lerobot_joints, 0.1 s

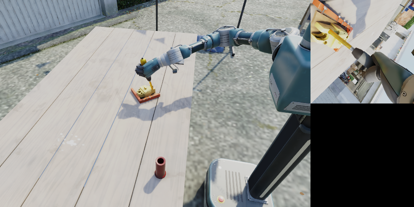R joints 61 52 -74 95 20 -29 -40, 709 -211 923, 90 -36 -24, 27 90 -34, 0, tips 13 46 122, 17 53 124, 6 40 74, -10 39 71, -23 37 69. Torso joints 661. Base. Camera 422 677 1538, 15 -71 -69, -98 -20 -1
{"j1.pos": 61.2, "j2.pos": 52.4, "j3.pos": -74.4, "j4.pos": 94.7, "j5.pos": 20.3, "j6.pos": -29.1, "j7.pos": -39.8, "grip.pos": 0, "thumb_x.pos": 12.9, "thumb_y.pos": 46.1, "thumb_z.pos": 121.7, "index_x.pos": 16.7, "index_y.pos": 53.3, "index_z.pos": 124.4, "middle_x.pos": 6.1, "middle_y.pos": 40.3, "middle_z.pos": 73.7, "ring_x.pos": -10.2, "ring_y.pos": 39.4, "ring_z.pos": 71.4, "little_x.pos": -23.0, "little_y.pos": 37.4, "little_z.pos": 68.6, "t1.pos": 660.5, "forward.pos": 0.0, "left.pos": 0.0, "turn_left.pos": 0.0}

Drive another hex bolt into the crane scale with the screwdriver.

{"j1.pos": 60.7, "j2.pos": 51.5, "j3.pos": -75.0, "j4.pos": 93.6, "j5.pos": 19.4, "j6.pos": -29.6, "j7.pos": -40.2, "grip.pos": 0, "thumb_x.pos": 18.9, "thumb_y.pos": 72.9, "thumb_z.pos": 106.8, "index_x.pos": 22.9, "index_y.pos": 24.9, "index_z.pos": 107.7, "middle_x.pos": 6.9, "middle_y.pos": 41.1, "middle_z.pos": 69.6, "ring_x.pos": -10.4, "ring_y.pos": 40.1, "ring_z.pos": 66.8, "little_x.pos": -20.9, "little_y.pos": 39.2, "little_z.pos": 59.7, "t1.pos": 659.9, "forward.pos": -0.1, "left.pos": -0.1, "turn_left.pos": 0.0}
